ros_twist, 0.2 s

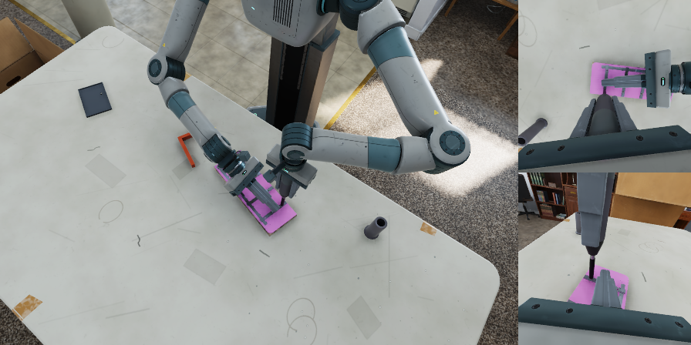R 512 316 47, 1 88 -48, 100 0 1, 0. L 481 327 144, -1 0 -100, 0 -100 0, 37. Base. Camera 890 502 1056, -39 -26 -88, -60 80 3

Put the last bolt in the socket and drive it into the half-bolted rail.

right_twist: {linear: {x: -0.002, y: 0.000, z: 0.005}, angular: {x: 0.00, y: 0.00, z: 0.00}}
right_gripper: {position: 0.000}
left_twist: {linear: {x: -0.002, y: 0.003, z: 0.049}, angular: {x: 0.00, y: 0.00, z: 0.00}}
left_gripper: {position: 0.000}
cmd_vel: {linear: {x: 0.000, y: 0.000}, angular: {z: 0.00}}
